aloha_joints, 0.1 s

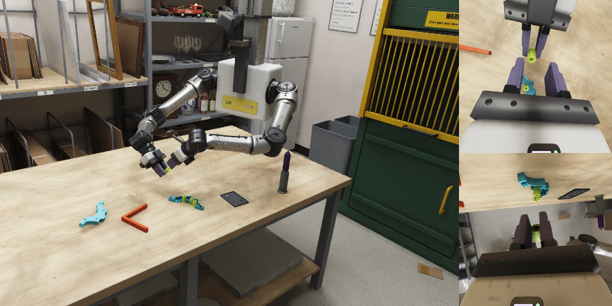R joints 56 25 -57 70 -82 67 117, 622 -74 113, 0 75 -66, -100 0 0, 16. L joints 68 18 -69 72 94 -65 -47, 616 -21 173, -1 -67 -74, -100 1 1, 38. Torso joints 312. Base. Camera 1755 842 834, -81 -43 -39, -49 87 7
[1.179, 0.308, -1.198, 1.251, 1.649, -1.140, -0.815, 0.40, 0.977, 0.434, -1.003, 1.214, -1.440, 1.169, 2.045, 0.17, 0.312, 0.000, 0.000, 0.000]

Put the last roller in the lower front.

[1.173, 0.301, -1.199, 1.244, 1.642, -1.129, -0.817, 0.40, 0.977, 0.433, -1.003, 1.213, -1.440, 1.170, 2.043, 0.00, 0.312, 0.000, 0.000, 0.000]
